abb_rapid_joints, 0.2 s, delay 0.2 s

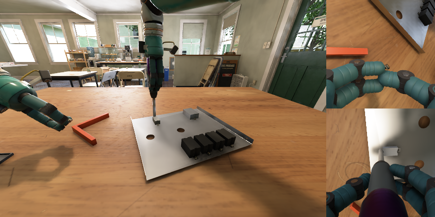R joints 109 17 -67 43 -94 92 27, 603 36 145, -2 4 -100, -93 -36 0, 19, tips 0 -18 145, 12 19 146, -12 17 146. L joints 92 91 -100 108 -31 38 -129, 442 236 82, 6 -71 -70, -57 -61 56, 0, tips 0 6 129, 12 -4 130, -12 -3 130. Torso joints 429. Base. Head 0 24. Camera 194 0 237, 91 0 -41, 0 -100 0
T_ROB_R: MoveAbsJ [108.6,17.0,-66.7,42.8,-94.5,91.9,27.2], vmax, fine, tool0;
T_ROB_R: g_MoveTo 18.9;
T_ROB_R: Set_thumb [0.0,-18.2,144.8];
T_ROB_R: Set_index [11.5,19.0,146.5];
T_ROB_R: Set_middle [-11.5,16.6,146.1];
T_ROB_L: MoveAbsJ [92.3,90.8,-100.2,107.8,-30.8,38.0,-129.2], vmax, fine, tool0;
T_ROB_L: g_MoveTo 0.0;
T_ROB_L: Set_thumb [0.0,5.7,128.6];
T_ROB_L: Set_index [11.5,-3.6,129.9];
T_ROB_L: Set_middle [-11.5,-3.1,130.0];
Set_torso [428.7];
Set_base [0.0,0.0,0.0];
Set_head [0.0,24.1];

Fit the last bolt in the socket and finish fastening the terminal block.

T_ROB_R: MoveAbsJ [108.3,17.3,-66.9,43.3,-94.7,91.7,27.6], vmax, fine, tool0;
T_ROB_R: g_MoveTo 4.0;
T_ROB_R: Set_thumb [0.0,11.9,128.5];
T_ROB_R: Set_index [11.5,-7.2,134.6];
T_ROB_R: Set_middle [-11.5,-8.0,135.4];
T_ROB_L: MoveAbsJ [86.8,87.3,-95.1,105.9,-19.0,37.5,-139.0], vmax, fine, tool0;
T_ROB_L: Set_thumb [0.0,4.3,127.7];
T_ROB_L: Set_index [11.5,-1.1,128.3];
T_ROB_L: Set_middle [-11.5,-0.9,128.6];
Set_torso [426.3];
Set_head [0.0,24.2];
